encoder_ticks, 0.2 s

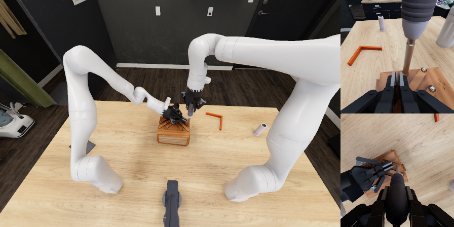R joints 7 19 -41 88 12 78 -79, 386 -80 1071, -1 1 -100, -50 -86 0, 29. L joints -7 49 -34 112 -68 40 145, 414 -50 923, -16 -87 -47, -98 18 0, 5. Camera -84 4 1581, 64 4 -77, 6 -100 0
2132,2265,1586,3047,2182,2933,1149,29,1964,2606,1662,3321,1272,2504,3700,5

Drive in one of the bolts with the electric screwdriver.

2129,2264,1587,3058,2184,2917,1150,19,1965,2606,1662,3320,1272,2503,3699,7
